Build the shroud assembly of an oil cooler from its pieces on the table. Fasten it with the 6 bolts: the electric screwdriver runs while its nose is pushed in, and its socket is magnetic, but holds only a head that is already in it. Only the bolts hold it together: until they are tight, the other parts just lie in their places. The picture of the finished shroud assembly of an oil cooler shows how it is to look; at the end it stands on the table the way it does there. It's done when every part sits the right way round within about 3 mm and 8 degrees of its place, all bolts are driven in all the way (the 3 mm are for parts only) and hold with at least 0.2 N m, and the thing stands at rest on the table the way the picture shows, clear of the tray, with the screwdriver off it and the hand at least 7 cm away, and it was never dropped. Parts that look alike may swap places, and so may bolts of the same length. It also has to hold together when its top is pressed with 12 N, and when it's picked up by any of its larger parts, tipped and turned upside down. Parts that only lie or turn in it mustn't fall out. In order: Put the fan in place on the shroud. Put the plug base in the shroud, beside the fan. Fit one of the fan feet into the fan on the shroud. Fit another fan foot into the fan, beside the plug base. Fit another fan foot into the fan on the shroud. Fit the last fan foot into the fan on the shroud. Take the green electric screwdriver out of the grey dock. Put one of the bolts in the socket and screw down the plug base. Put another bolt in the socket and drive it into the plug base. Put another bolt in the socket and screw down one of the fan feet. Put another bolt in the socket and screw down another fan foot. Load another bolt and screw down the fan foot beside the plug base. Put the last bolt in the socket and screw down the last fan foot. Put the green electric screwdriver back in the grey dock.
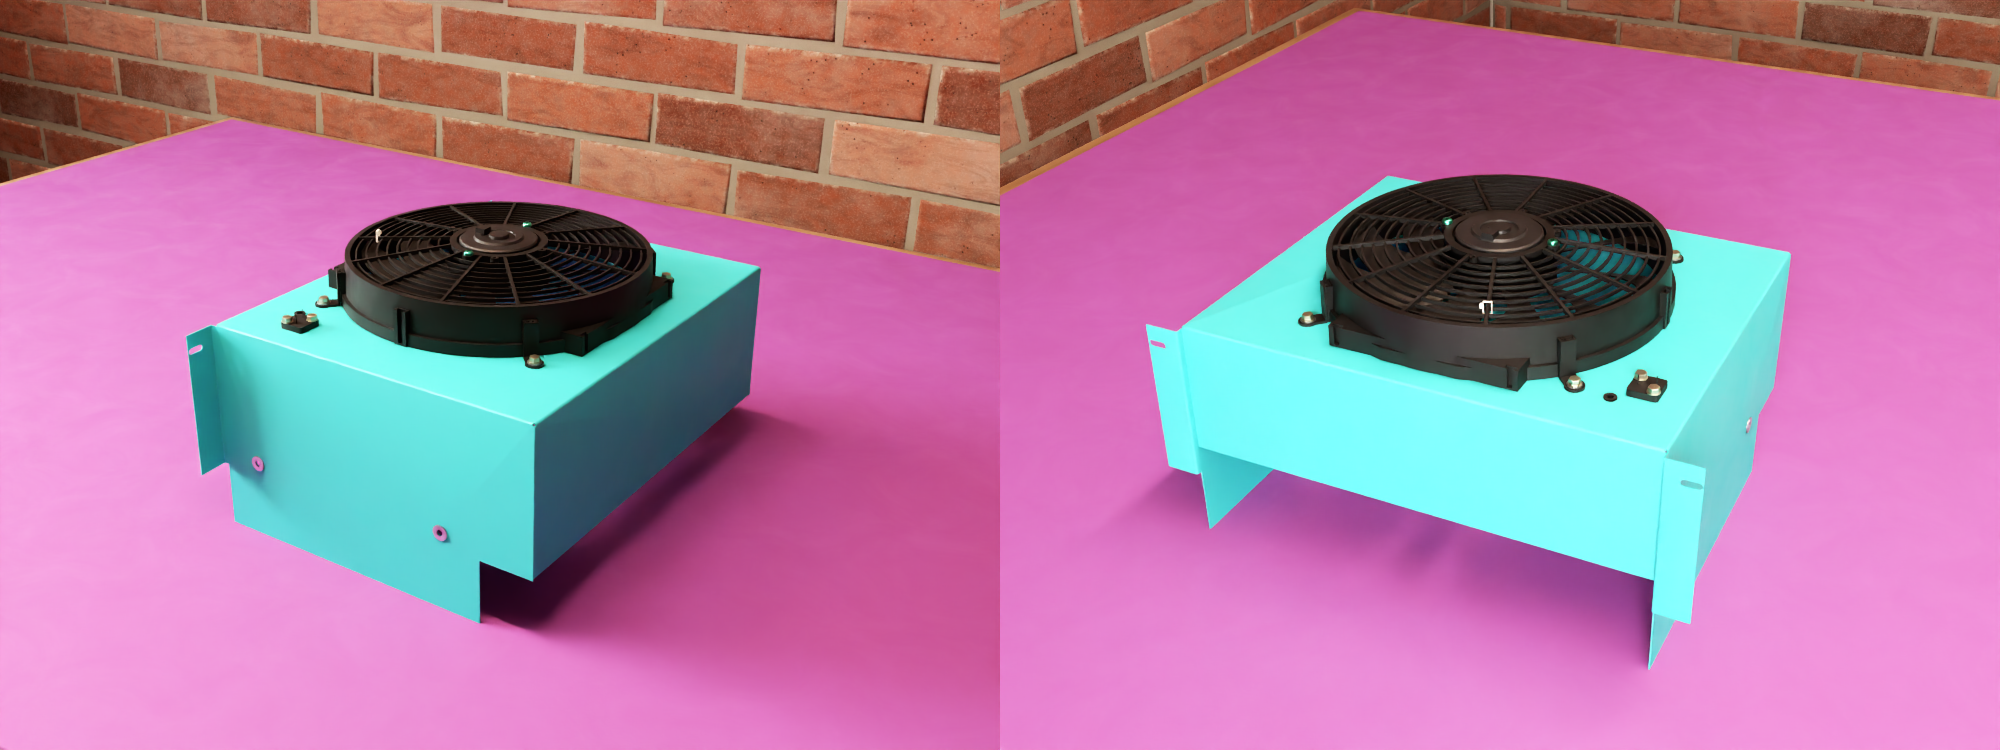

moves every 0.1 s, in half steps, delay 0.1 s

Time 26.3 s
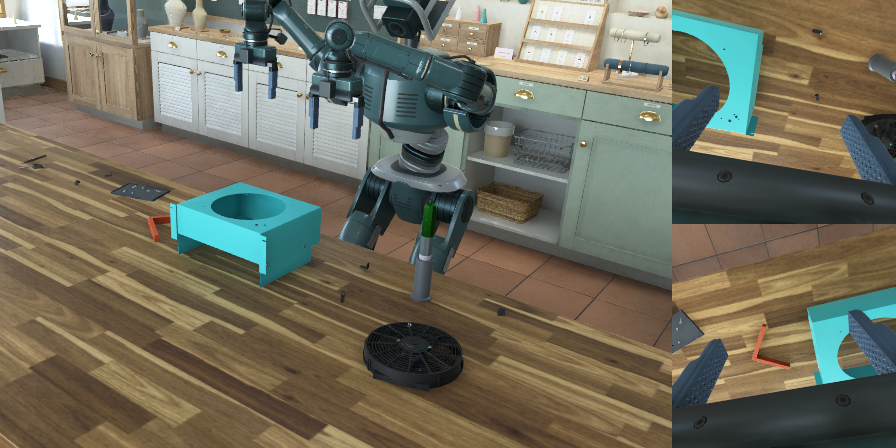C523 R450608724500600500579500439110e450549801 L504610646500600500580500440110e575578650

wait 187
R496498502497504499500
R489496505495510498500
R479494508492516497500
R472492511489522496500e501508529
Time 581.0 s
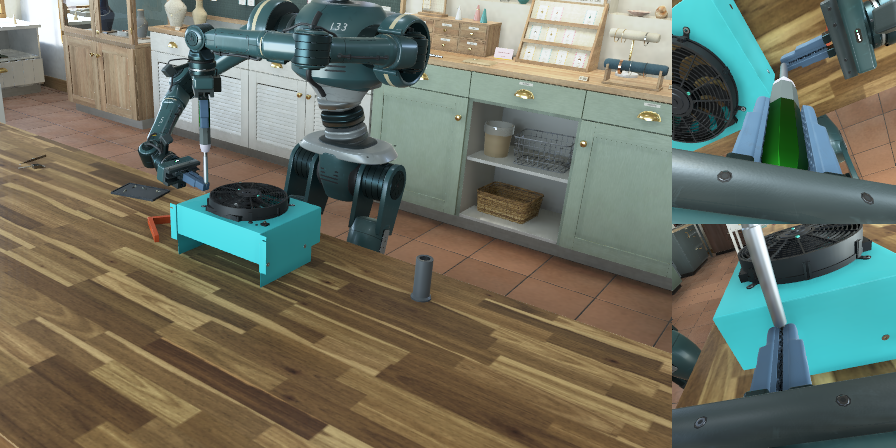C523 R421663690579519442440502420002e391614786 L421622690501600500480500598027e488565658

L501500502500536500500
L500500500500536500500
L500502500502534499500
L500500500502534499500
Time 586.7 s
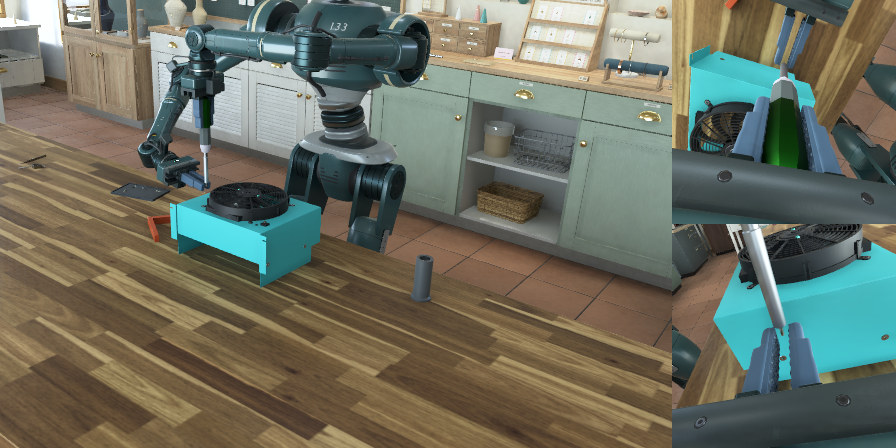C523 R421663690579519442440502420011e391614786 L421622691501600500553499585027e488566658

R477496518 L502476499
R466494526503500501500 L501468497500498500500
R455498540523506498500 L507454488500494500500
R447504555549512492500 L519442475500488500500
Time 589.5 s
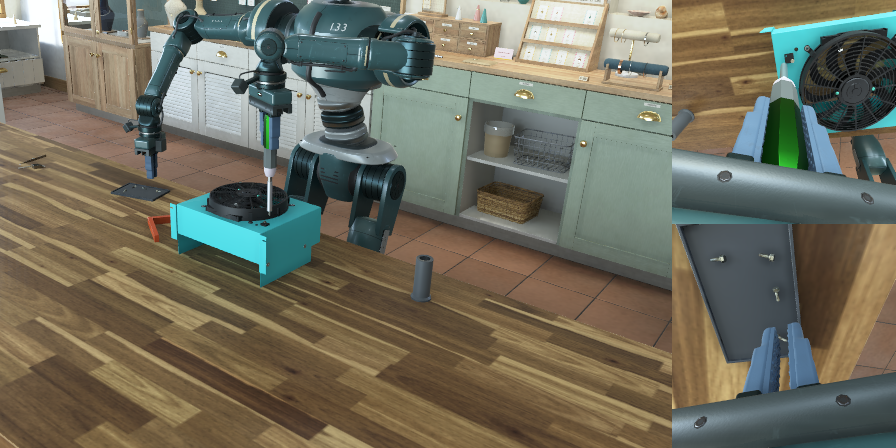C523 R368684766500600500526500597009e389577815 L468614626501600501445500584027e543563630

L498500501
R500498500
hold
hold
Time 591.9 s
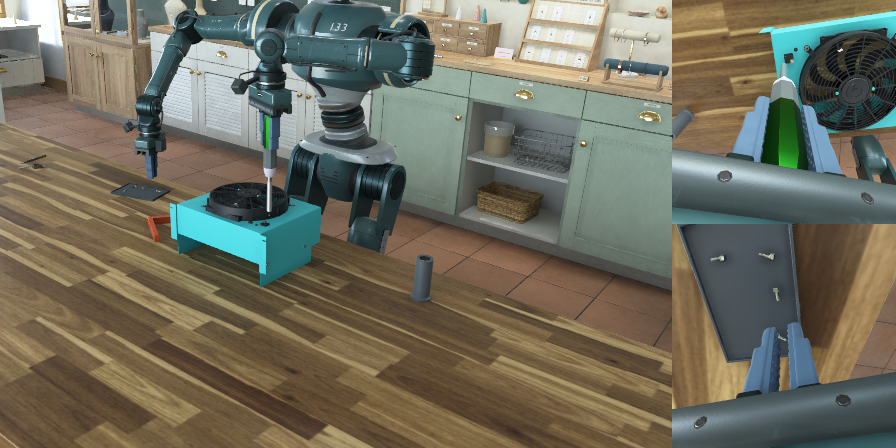C523 R368684766500600500526500597009e389577815 L468615626501600501445500584027e543563630

L495504498
L494506496
L493506495
L494506496
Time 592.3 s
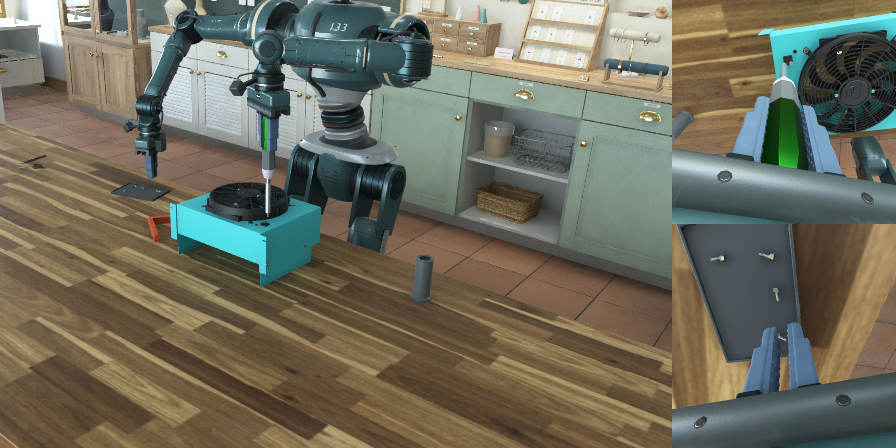C523 R368684766500600500526500597009e389577815 L467616625501600501445500584027e542563630

L497508499
L498508501
L498508501
L497508499
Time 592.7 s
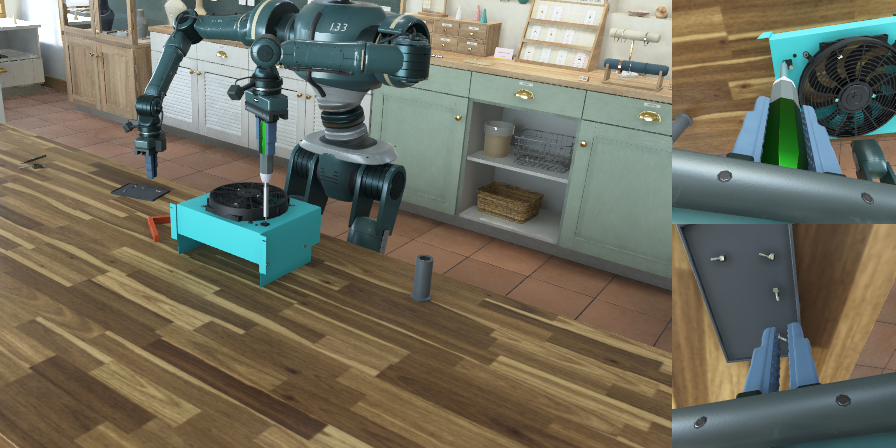C523 R368684766500600500526500597009e389577815 L466618625501600501445500584027e541564630

L499508498
L500504500
L500502500
L498502501
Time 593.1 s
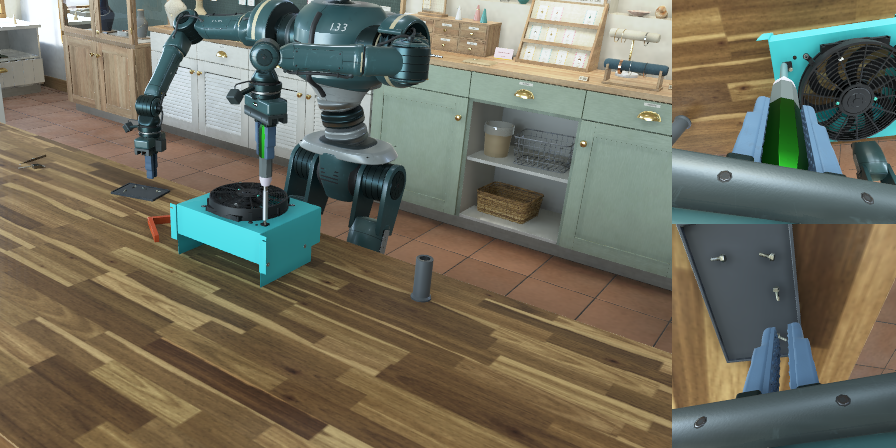C523 R368684766500600500526500597009e389577815 L466620625501600501445500584027e541565630

L498504501
L500504500
L501502502
L501502502
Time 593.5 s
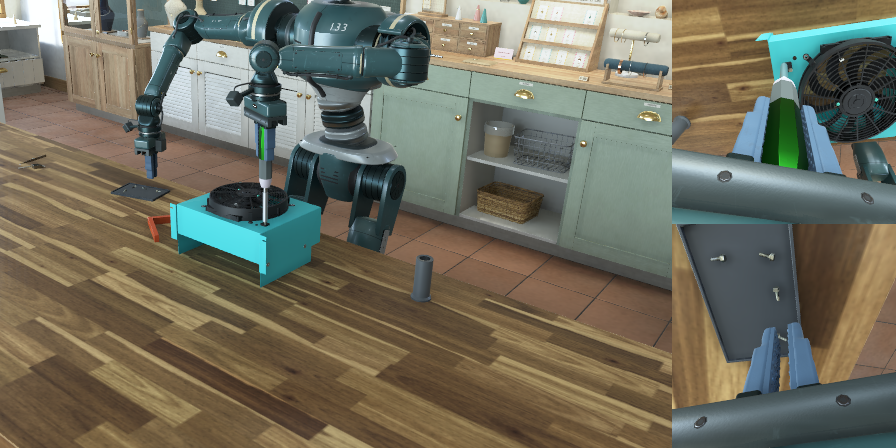C523 R368684766500600500526500597009e389577815 L466621625501600501445500584027e541566630

L500502500
L500502500
L500502500
L501500502
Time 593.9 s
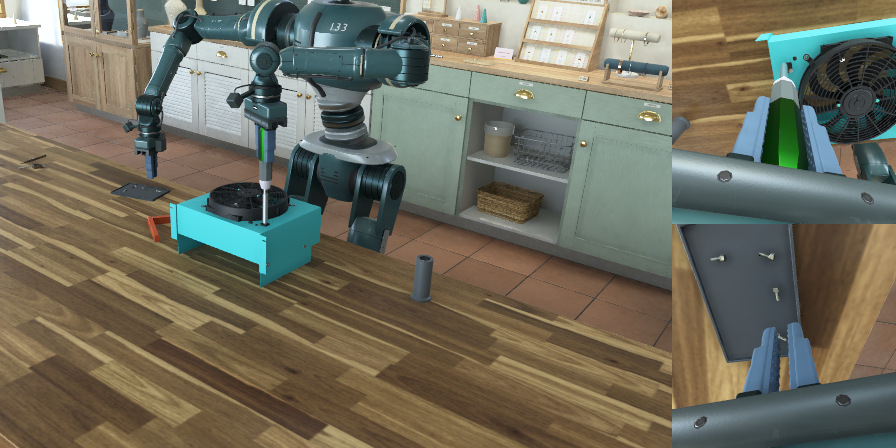C523 R368684766500600500526500597009e389577815 L466622625501600501445500584027e541566630

hold
hold
L500500500
hold
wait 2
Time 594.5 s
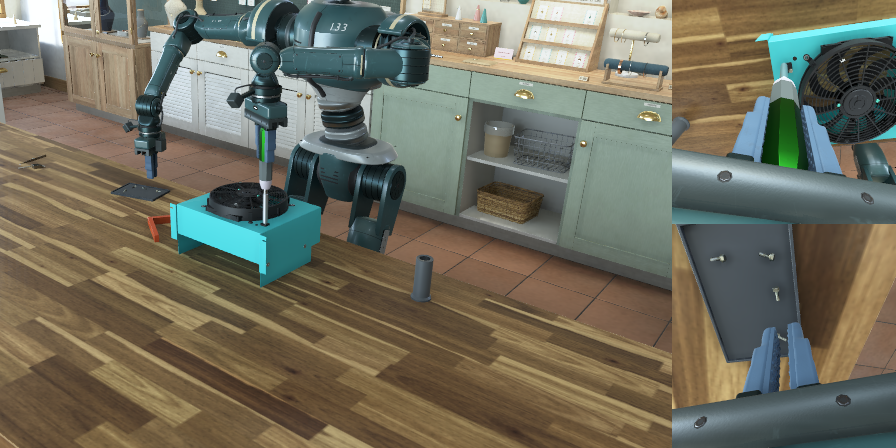C523 R368684766500600500526500597009e389577815 L466622625501600501445500584027e541566630

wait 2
L500502500
L500506500
L500508500
L500510500
L500510500
L500514500
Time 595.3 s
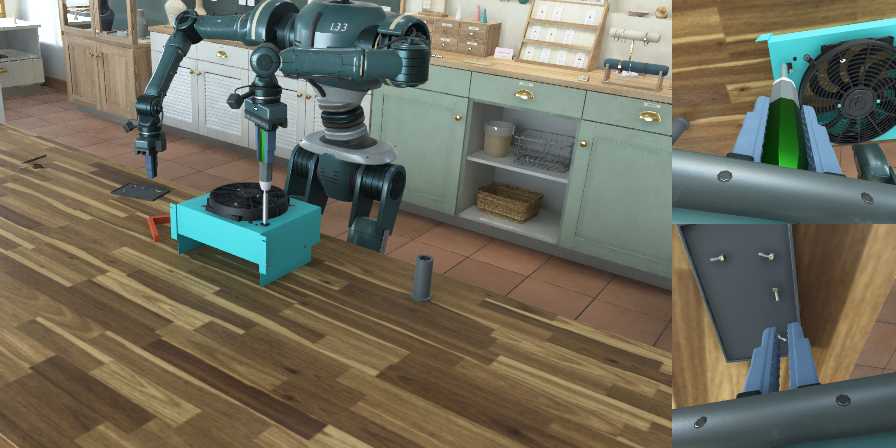C523 R368684766500600500526500597009e389577815 L466622625501600501445500584027e541566630

L500514500
hold
L500512500
hold
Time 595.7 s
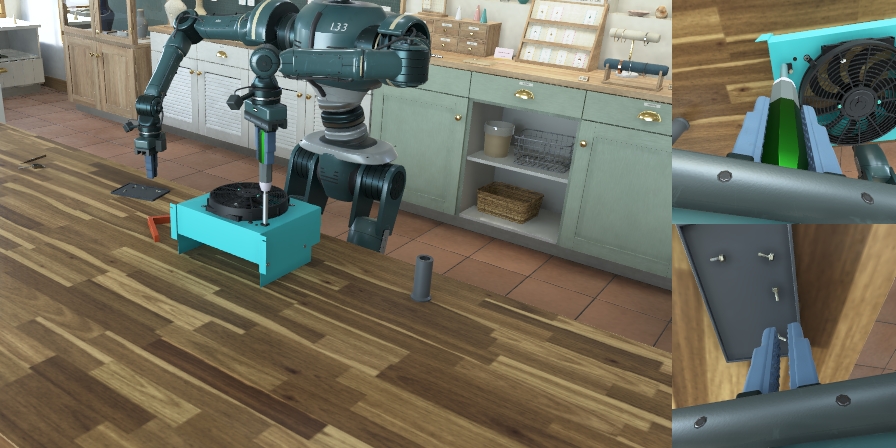C523 R368684766500600500526500597009e389577815 L466623625501600501445500584027e541566630

hold
hold
L500512500
hold
